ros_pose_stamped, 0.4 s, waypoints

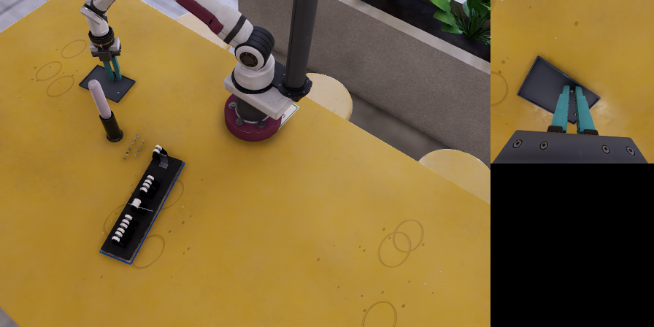R 147 -434 775, 4 4 -100, -66 75 1, 11. Camera 673 495 1875, -41 -32 -85, -62 79 0
pose: {position: {x: 0.1468, y: -0.4338, z: 0.7755}, orientation: {x: -0.352, y: 0.936, z: 0.013, w: 0.025}}
gripper: {position: 0.0109}

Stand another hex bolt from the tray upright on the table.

pose: {position: {x: 0.1469, y: -0.4340, z: 0.7750}, orientation: {x: -0.352, y: 0.936, z: 0.013, w: 0.024}}
gripper: {position: 0.0037}
